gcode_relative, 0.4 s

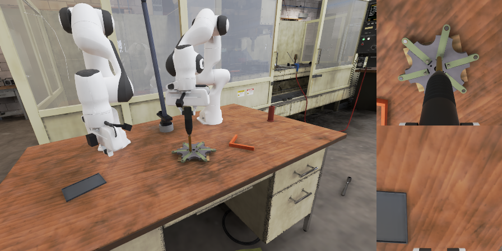R 482 -400 171, 0 0 -100, 94 34 0, 13. L 431 -36 238, 1 0 -100, -72 -69 -1, 36. Camera 1143 -393 473, -84 42 -35, 47 88 -6

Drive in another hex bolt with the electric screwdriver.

T2 G91 G1 X0.0 Y-0.6 Z-3.5 A0.0 B0.0 C0.0 S26.0
